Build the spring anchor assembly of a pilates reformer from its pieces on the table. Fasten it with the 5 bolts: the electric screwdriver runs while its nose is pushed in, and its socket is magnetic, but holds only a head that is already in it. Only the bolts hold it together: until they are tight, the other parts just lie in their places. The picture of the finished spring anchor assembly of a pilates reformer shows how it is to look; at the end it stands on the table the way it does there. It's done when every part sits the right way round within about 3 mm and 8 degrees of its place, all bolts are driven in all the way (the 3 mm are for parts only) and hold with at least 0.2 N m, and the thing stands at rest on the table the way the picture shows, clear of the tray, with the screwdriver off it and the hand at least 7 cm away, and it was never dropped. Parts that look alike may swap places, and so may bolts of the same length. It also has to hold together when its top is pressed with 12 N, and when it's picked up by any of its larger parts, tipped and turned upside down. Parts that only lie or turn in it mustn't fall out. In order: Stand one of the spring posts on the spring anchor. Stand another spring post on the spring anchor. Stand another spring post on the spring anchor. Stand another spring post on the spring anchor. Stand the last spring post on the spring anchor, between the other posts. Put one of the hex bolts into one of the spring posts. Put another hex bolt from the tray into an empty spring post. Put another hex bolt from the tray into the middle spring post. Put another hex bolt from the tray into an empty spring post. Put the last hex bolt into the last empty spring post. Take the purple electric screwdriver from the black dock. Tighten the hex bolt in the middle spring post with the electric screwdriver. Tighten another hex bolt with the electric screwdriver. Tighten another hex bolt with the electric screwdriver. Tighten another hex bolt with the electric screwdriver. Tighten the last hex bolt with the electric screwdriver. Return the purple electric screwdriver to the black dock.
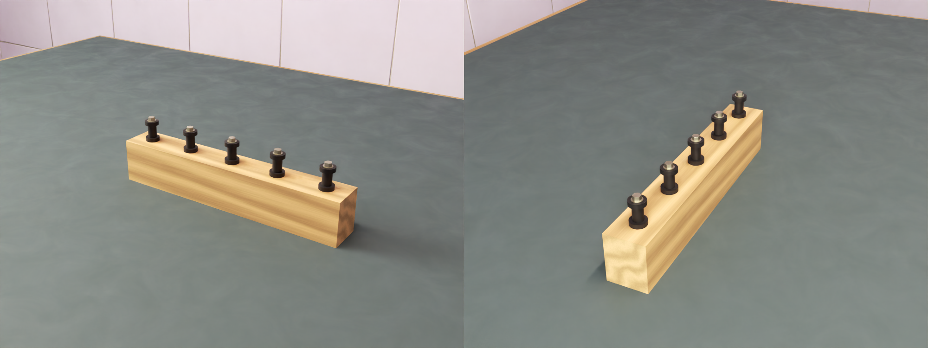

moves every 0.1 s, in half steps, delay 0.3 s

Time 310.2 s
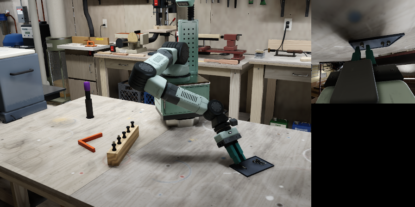C518 R580652521539574446581500558019e484573566

R498502501
R497502499500500500481
hold
hold
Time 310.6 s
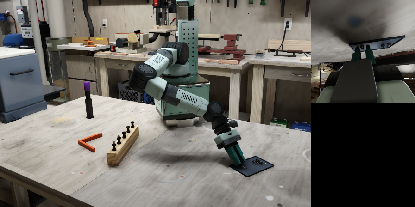C518 R580653521539574446581500558019e484574566

hold
hold
hold
hold
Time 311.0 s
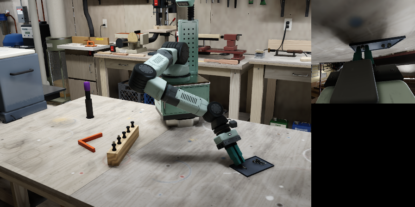C518 R579654521539574446581500558011e484575566

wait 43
R498490501
R497470502501500502500
R488452512508494505500
R478446530515488510500
R463450543519484516500e492384507
R448460550523480519500
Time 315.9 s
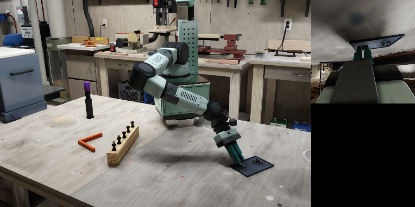C518 R579651521539574446581500558011e484572566

R440468552524480521500
R439474553525480522500
R439480551523480523500e524396525
R434482549522480524500
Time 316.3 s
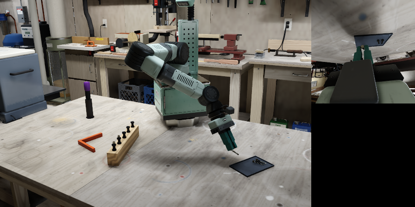C518 R571640529536584460574500567011e482548567

R432484546521480527500e504444526
R428486543521480527500
R426486544521480527500
R422486545521480527500
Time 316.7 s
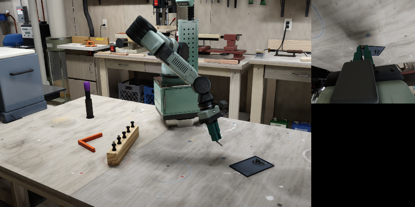C518 R557635540525595480563500577011e486525573

R421486543519482528500
R417486541516482530500
R408484541517482532500
R403486540517484532500e492478521
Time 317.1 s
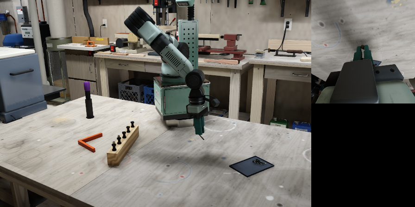C518 R541632550506600497551500586011e483518578

R400488535514484531500
R392486530512484532500
R388484528511486533500e495482519
R388486528511488533500
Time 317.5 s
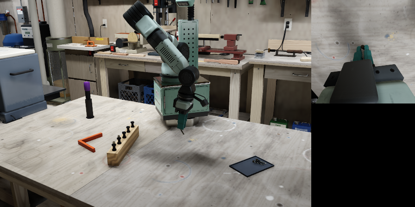C518 R521628559484598508539499592011e482512583

R391490524510490532500
R389490518509490530500
R393490513508492528500e487500510
R398492510507494526500
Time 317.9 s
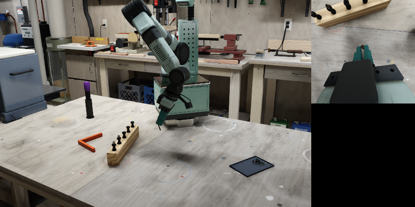C518 R497625565460591513529500596011e481508587

R410498505505496520500
R427504502505498516500
R452512501503498512500e485520495
R474518499
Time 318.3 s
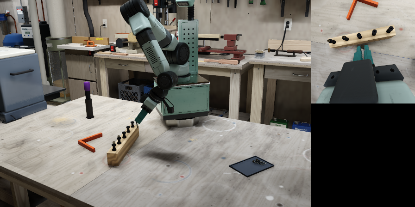C518 R477623568443581515524499597011e478507590

R489516497
hold
R500502500
hold
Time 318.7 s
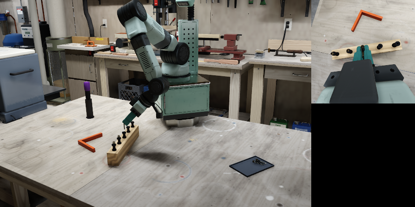C518 R462626568434574515522499598011e475511589

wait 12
R500502500
R501504497
R501506497
R500504500
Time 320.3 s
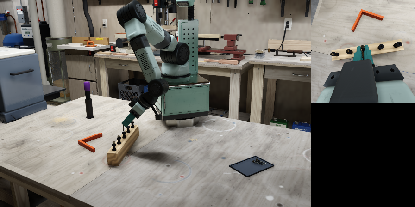C518 R462627568434574515522499598011e475512588

R499504503
R501504502
hold
R502502499
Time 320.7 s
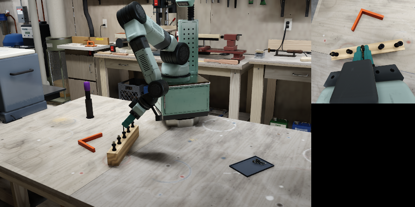C518 R462628568434574515522499598011e475513588

R502504499
R500504500
hold
R500502500
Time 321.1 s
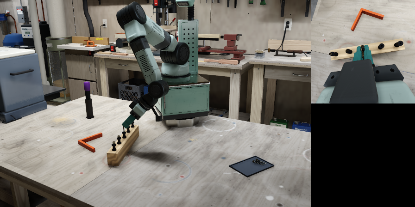C518 R462628568434574515522499598011e475513587

R500504500
hold
R500500500
hold
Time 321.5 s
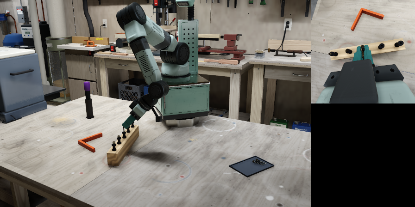C518 R462629568434574515522499598011e475514587

hold
hold
hold
hold
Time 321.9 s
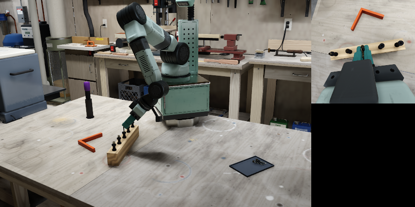C518 R462629568434574515522499598011e475514587

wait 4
R501502497
hold
R502502499
R501502502
hold
R499500503
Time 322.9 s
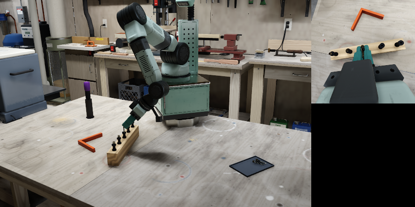C518 R462629567434573516522499598011e475514587

hold
R498500501
R497502499
hold
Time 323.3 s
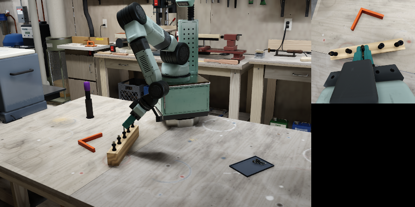C518 R462629568434574515522499598011e475514587

R499500498
R501500497
hold
R502502499
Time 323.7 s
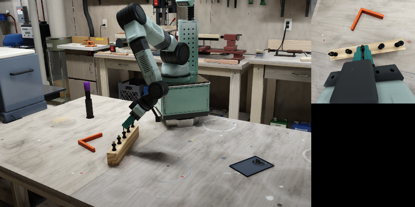C518 R462629568434574515522499598011e475514587

hold
R501502502
R499500503
hold
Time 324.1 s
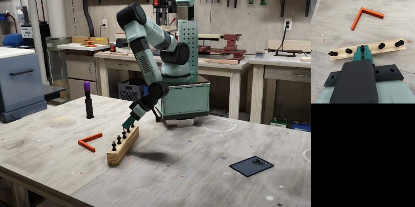C518 R462629567434574515522499598011e475514587

hold
hold
Re626456454
R500502500
R499498494
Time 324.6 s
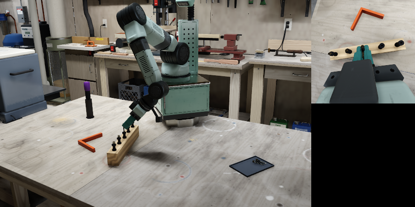C518 R462629568434574515522499598011e475514587

R500506500
R499510503
R498510501
R500508500
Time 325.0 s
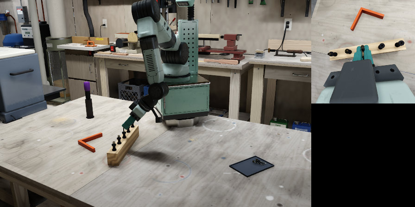C518 R462630568434574515522499598011e491509581

R500508500
R500508500
R500508500
R500508500
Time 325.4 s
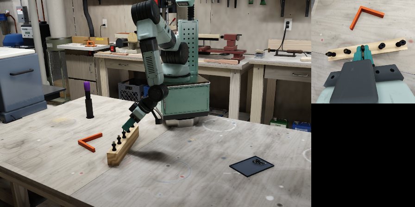C518 R462632568434574515522499598011e490510580

R501508497
R501510497
R500508500
R501506502
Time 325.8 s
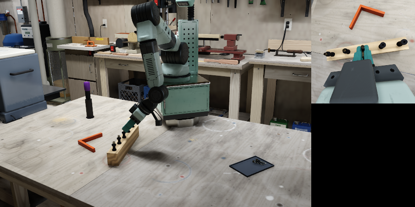C518 R462634568434574515522499598011e490512579

R500504500
hold
hold
hold
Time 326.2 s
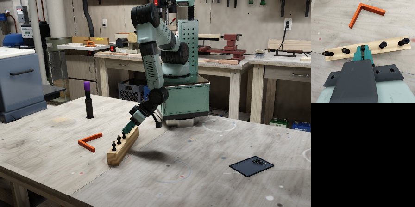C518 R462635568434574515522499598011e490514578

hold
hold
R500502500
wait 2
R499500503
hold
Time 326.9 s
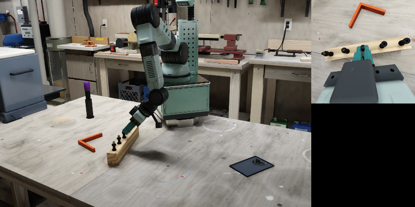C518 R462636568434574515522499598011e490514578

R499500503500500500515
hold
R500498500
hold
hold
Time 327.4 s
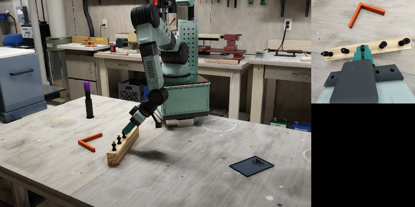C518 R462636568434574515522499598015e490514578

hold
hold
hold
hold
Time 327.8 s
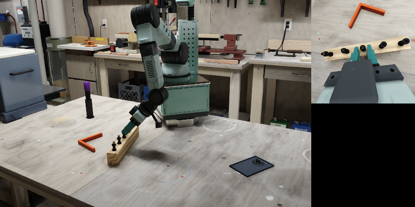C518 R462636568434574515522499598026e490514578

hold
hold
hold
hold
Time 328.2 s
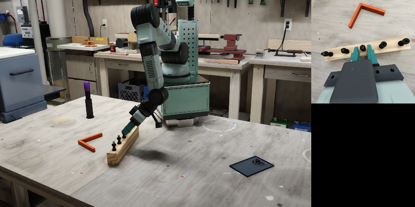C518 R462636568434574515522499598026e490514578

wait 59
R500498500
R502480499
R506456499500502500500
R527438502499508494500
R552434506497516488500
R573444505494522483500e515446545
R587462501492526479500
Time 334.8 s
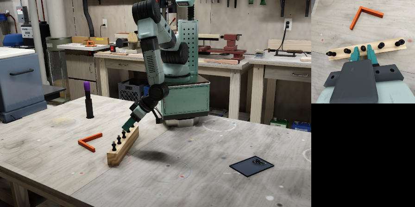C518 R463629568435574516523499597026e491510580

R596474500491526477500
R599482498490526476504
R600488496487528475500
R601492493485526474500
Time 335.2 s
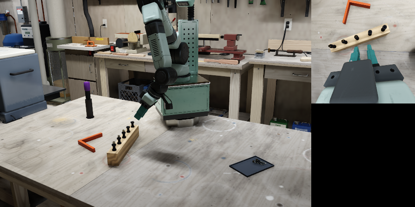C518 R480618569449583522539500592026e495498590

R602494490485524474500
R605494488483522475497
R612496484480520475500
R613496478480520475500
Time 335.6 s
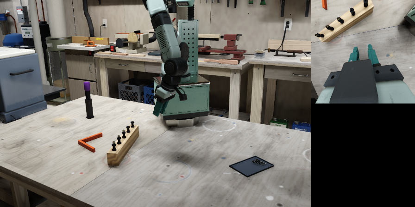C518 R502615568469593521556500583030e498492594

R613498471480516475500
R615500466478514476500
R611502463477512477500
R610504462477508477500
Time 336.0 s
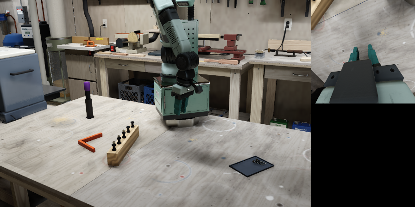C518 R526614564489599510568500573030e503490596

R605510460478504478500
R604514456477502477500
R604518451475500478500
R597520451476500479500
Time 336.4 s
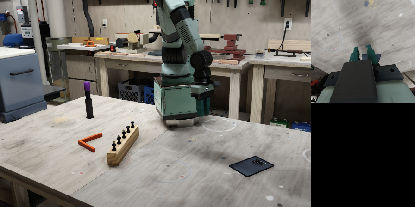C518 R550615557506600493573500568027e511490593

R593524449479496480500
R586528448480494482500
R586536448480492482500
R585544447480490482500e614558487
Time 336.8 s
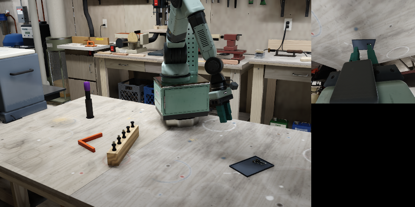C518 R572619546522595476574500568027e530492589

R573560454484490484500
R558572465486492488500
R538570477490494492500
R520564486
